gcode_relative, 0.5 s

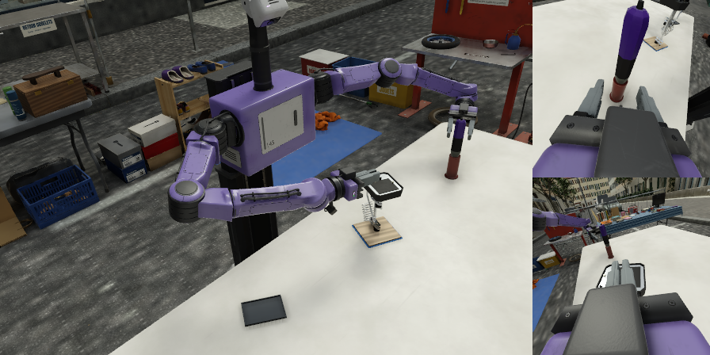R 488 17 1006, 26 96 -8, 97 -26 0, 6. L 475 572 904, 36 -84 -41, -92 -40 0, 60. Base. Camera 1079 -856 1700, -65 52 -55, 67 74 -9

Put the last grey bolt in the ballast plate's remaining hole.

T1 G91 G1 X-1.2 Y1.2 Z-10.3 A1.0 B1.7 C0.0 S0.0
